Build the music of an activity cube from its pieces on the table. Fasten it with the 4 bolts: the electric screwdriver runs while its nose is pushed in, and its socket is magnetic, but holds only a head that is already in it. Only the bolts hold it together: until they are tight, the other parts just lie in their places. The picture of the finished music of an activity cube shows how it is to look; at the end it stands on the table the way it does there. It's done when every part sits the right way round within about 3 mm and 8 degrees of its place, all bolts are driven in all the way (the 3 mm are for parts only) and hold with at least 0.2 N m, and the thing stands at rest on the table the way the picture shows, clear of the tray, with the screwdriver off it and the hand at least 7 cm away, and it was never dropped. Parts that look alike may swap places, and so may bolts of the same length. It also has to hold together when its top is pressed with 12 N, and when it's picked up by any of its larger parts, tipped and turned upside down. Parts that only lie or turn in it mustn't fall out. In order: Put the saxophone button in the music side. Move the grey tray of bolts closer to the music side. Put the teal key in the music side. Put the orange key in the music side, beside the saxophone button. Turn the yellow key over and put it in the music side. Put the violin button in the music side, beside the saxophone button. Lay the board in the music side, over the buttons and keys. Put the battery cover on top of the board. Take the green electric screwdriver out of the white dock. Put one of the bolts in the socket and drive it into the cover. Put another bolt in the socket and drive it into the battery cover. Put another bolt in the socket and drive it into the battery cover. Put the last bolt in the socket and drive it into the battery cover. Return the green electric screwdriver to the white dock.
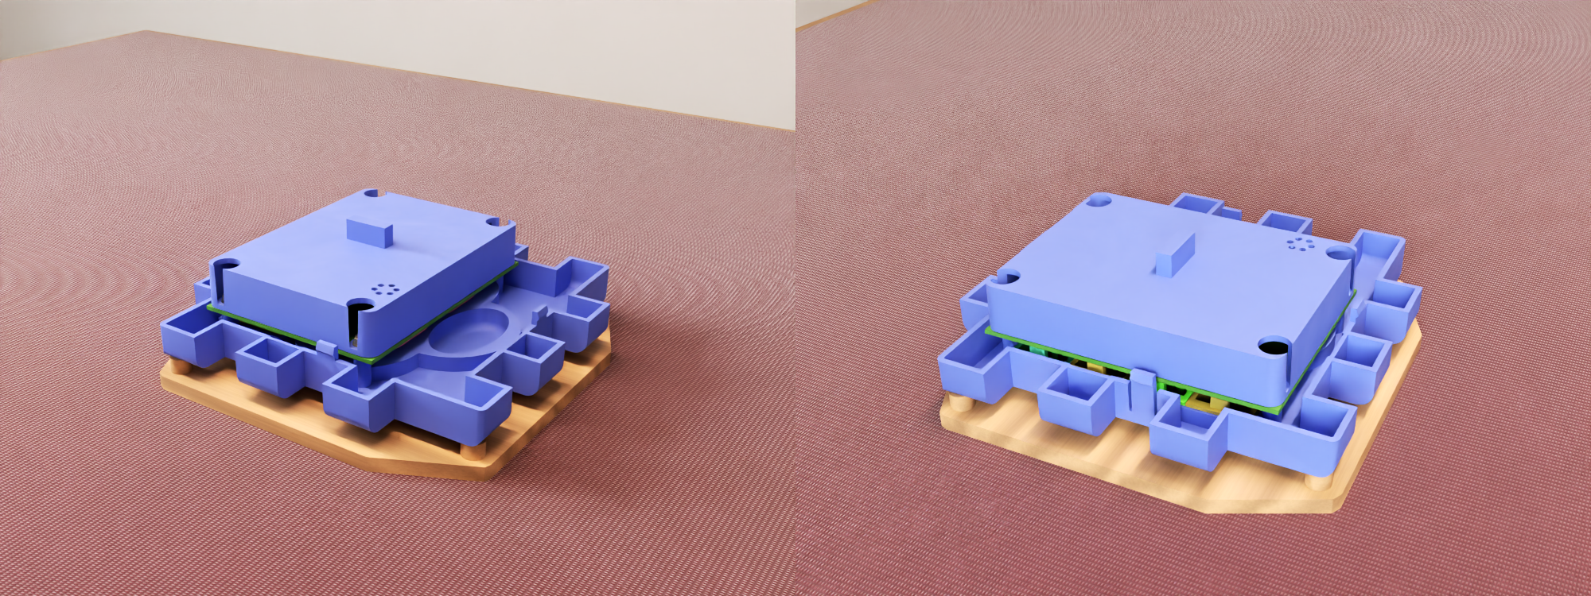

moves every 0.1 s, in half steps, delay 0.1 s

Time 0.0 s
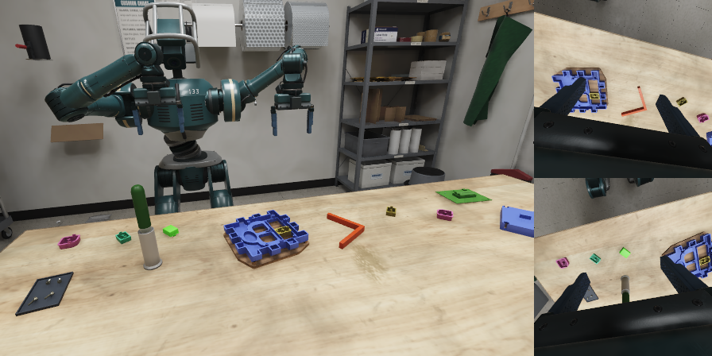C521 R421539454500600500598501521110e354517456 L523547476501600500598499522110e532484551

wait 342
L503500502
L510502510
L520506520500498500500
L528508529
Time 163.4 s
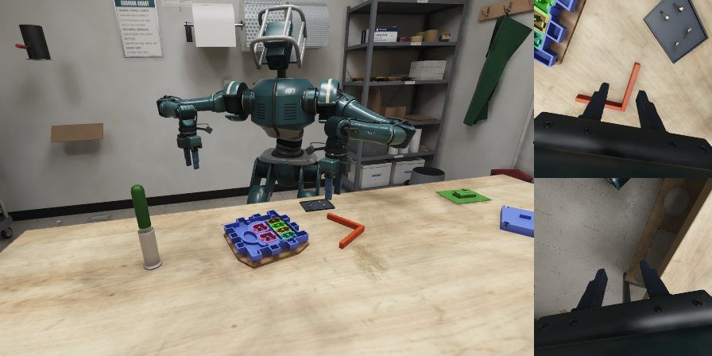C521 R425585510499600500568501427052e385531574 L557592447500600500567500574043e620550485

L601500529501482498500
L602500531500482500500
L601500532500482500500
L602500531502482501500
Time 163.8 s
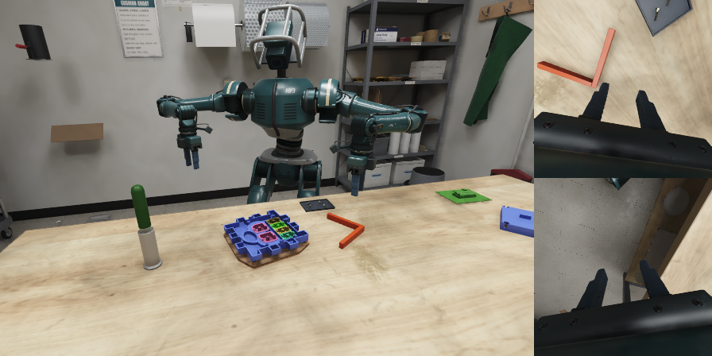C521 R425585510499600500568501427052e385531574 L578592453500600499557500582043e637539501

L600500531502480501500
L600500534501480498500
L596500533501482498500
L596500529500482500500
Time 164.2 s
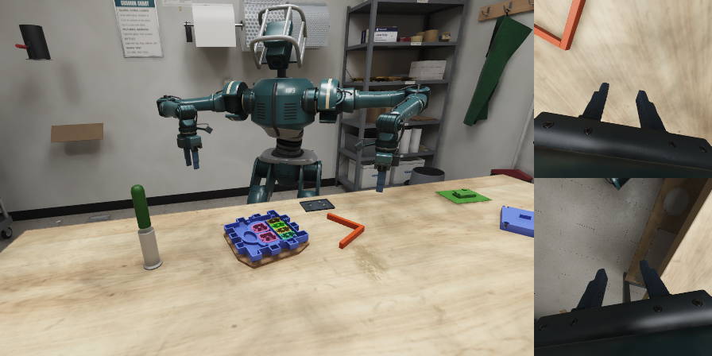C521 R425585510499600500568501427052e385531574 L599592460500600500545500589043e645522518

L596500529500482500500e503442562
L598498530500482500500
L600498531500482500500
L602498531500482500500
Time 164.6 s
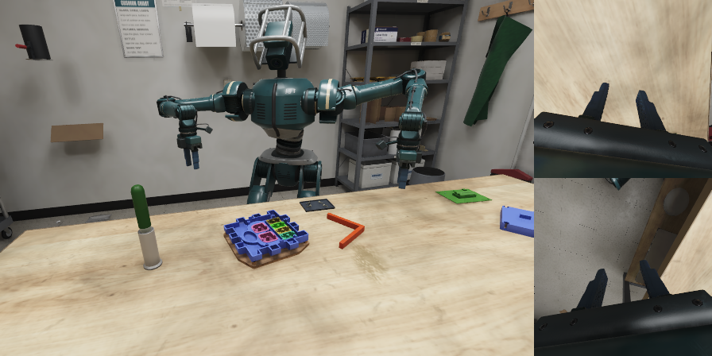C521 R425585510499600500568501427052e385531574 L617592466500600500534500594043e646508531

L602500531501482498500
L602500531501482498500
L602500531500480500500
L602500531500480500500
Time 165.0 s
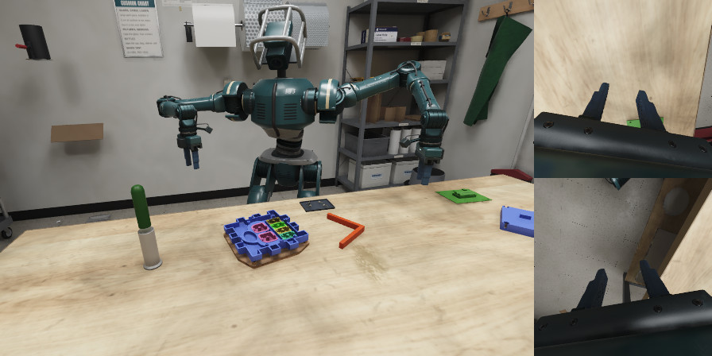C521 R425585510499600500568501427052e385531574 L642592473500600500520500598043e645502539

L602500531500482500500
L601500532501482498500
L603498534501482498500
L600496531500482500500
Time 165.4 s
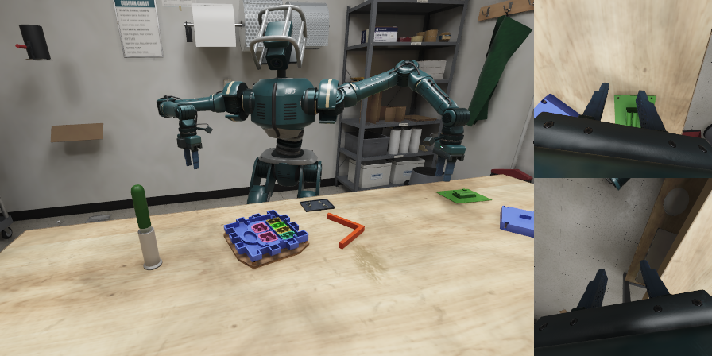C521 R425585510499600500568501427052e385531574 L661592479499600500507500600043e645501543

L596504529500482500500
L589514525501484498500
L574526522501488498500
L556538515498490499500
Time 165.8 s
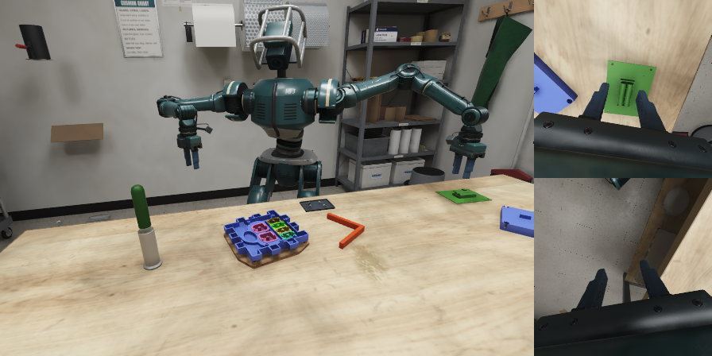C521 R425585510499600500568501427052e385531574 L684593486499600500493500600043e646505542

L538542509498492499500
L524542505
L510534503501498498500
L502524501
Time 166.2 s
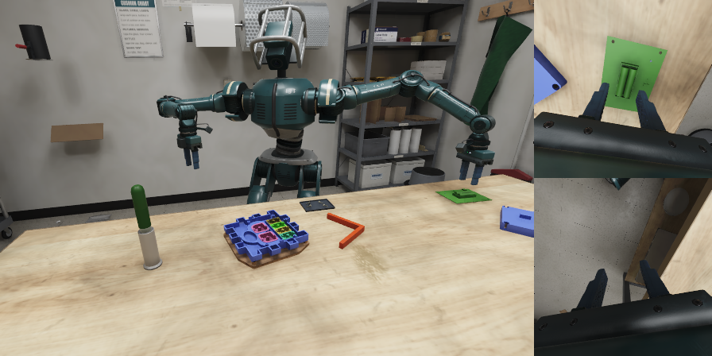C521 R425585510499600500568501427052e385531574 L693601489500600500487500599043e648512538

L500514500
hold
hold
hold
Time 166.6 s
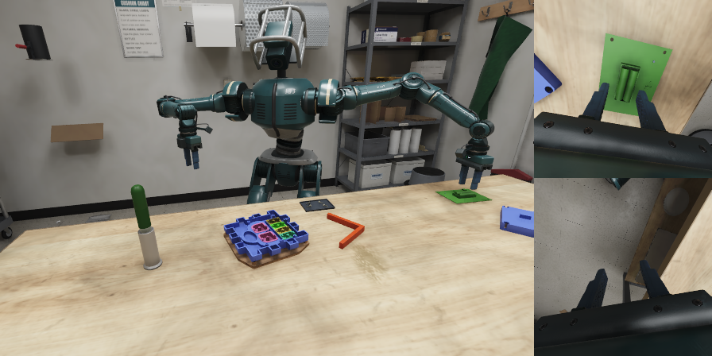C521 R425585510499600500568501427052e385531574 L693605489500600500487500599043e648513536

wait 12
L500504500
L500510503
L501518506
L503526510500498500500
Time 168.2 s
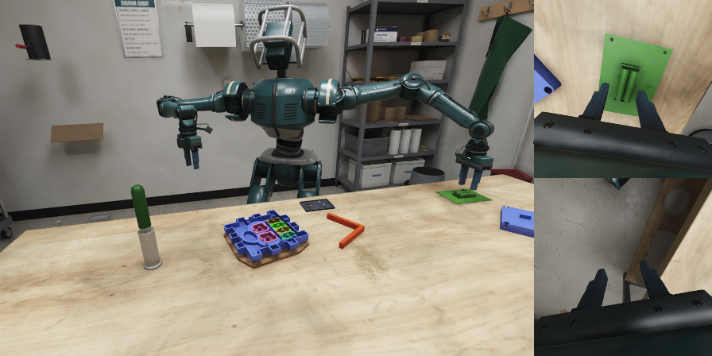C521 R425585510499600500568501427052e385531574 L693605489500600500487500599043e648514536

L502532507
L501534506
L499530502
L500522500
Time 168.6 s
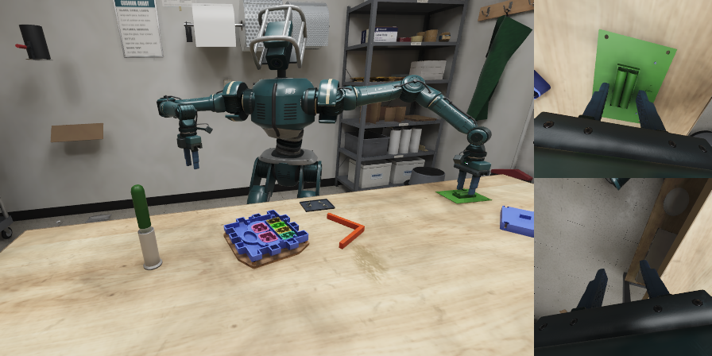C521 R425585510499600500568501427052e385531574 L694612490500600500486500599043e648516534

L501514498
L500508500
L500504500
hold
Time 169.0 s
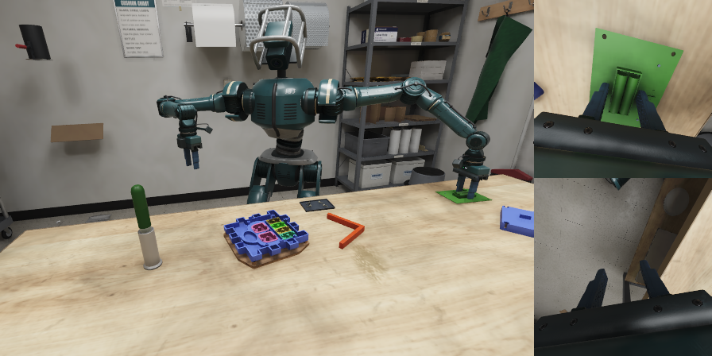C521 R425585510499600500568501427052e385531574 L694615490500600500486500599043e648518533

hold
L500500500500500500460
L500500500500500500460
L500500500500500500461
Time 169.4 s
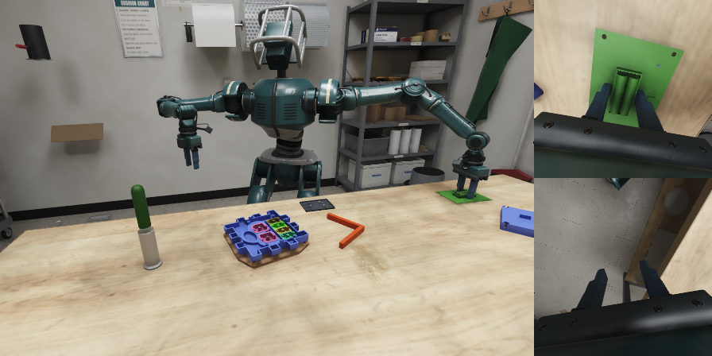C521 R425585510499600500568501427052e385531574 L694615490500600500486500599035e648518533

hold
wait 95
L500498500
L500490500
L502478501
